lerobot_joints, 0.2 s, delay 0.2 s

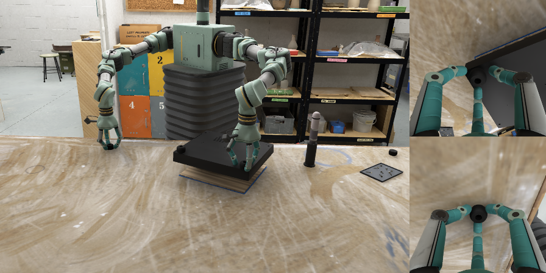R joints 78 10 -105 62 -117 82 20, 578 -60 18, 0 0 -100, -99 -17 0, 31, tips 0 -22 147, 21 13 147, -21 12 147. L joints 88 69 -104 63 -110 90 -103, 467 609 118, -1 0 -100, 34 -94 0, 47, tips 0 32 147, 27 -16 146, -28 -15 146. Torso joints 376. Base. Camera 1341 1207 641, -69 -62 -38, -67 74 1
{"right_j1.pos": 77.7, "right_j2.pos": 10.1, "right_j3.pos": -104.6, "right_j4.pos": 61.5, "right_j5.pos": -116.8, "right_j6.pos": 82.2, "right_j7.pos": 20.4, "right_grip.pos": 22, "right_thumb_x.pos": 0.0, "right_thumb_y.pos": -22.0, "right_thumb_z.pos": 147.2, "right_index_x.pos": 21.4, "right_index_y.pos": 12.9, "right_index_z.pos": 146.7, "right_middle_x.pos": -21.0, "right_middle_y.pos": 12.1, "right_middle_z.pos": 147.2, "left_j1.pos": 87.7, "left_j2.pos": 69.0, "left_j3.pos": -104.2, "left_j4.pos": 63.3, "left_j5.pos": -109.9, "left_j6.pos": 89.6, "left_j7.pos": -102.6, "left_grip.pos": 33, "left_thumb_x.pos": 0.0, "left_thumb_y.pos": 31.8, "left_thumb_z.pos": 146.9, "left_index_x.pos": 27.3, "left_index_y.pos": -15.8, "left_index_z.pos": 146.2, "left_middle_x.pos": -27.7, "left_middle_y.pos": -15.5, "left_middle_z.pos": 146.2, "t1.pos": 376.2, "forward.pos": 0.0, "left.pos": 0.0, "turn_left.pos": 0.0}

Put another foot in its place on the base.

{"right_j1.pos": 77.7, "right_j2.pos": 10.2, "right_j3.pos": -104.6, "right_j4.pos": 61.6, "right_j5.pos": -116.8, "right_j6.pos": 82.1, "right_j7.pos": 20.4, "right_grip.pos": 10, "right_thumb_x.pos": 0.0, "right_thumb_y.pos": -5.3, "right_thumb_z.pos": 138.9, "right_index_x.pos": 2.1, "right_index_y.pos": 1.6, "right_index_z.pos": 136.6, "right_middle_x.pos": -0.8, "right_middle_y.pos": 0.0, "right_middle_z.pos": 136.5, "left_j1.pos": 91.8, "left_j2.pos": 70.4, "left_j3.pos": -104.7, "left_j4.pos": 66.7, "left_j5.pos": -112.6, "left_j6.pos": 93.9, "left_j7.pos": -102.2, "left_grip.pos": 34, "left_thumb_x.pos": 0.0, "left_thumb_y.pos": 32.0, "left_thumb_z.pos": 147.0, "left_index_x.pos": 27.2, "left_index_y.pos": -15.9, "left_index_z.pos": 146.1, "left_middle_x.pos": -28.0, "left_middle_y.pos": -15.4, "left_middle_z.pos": 146.3, "t1.pos": 376.2, "forward.pos": 0.0, "left.pos": 0.0, "turn_left.pos": 0.0}
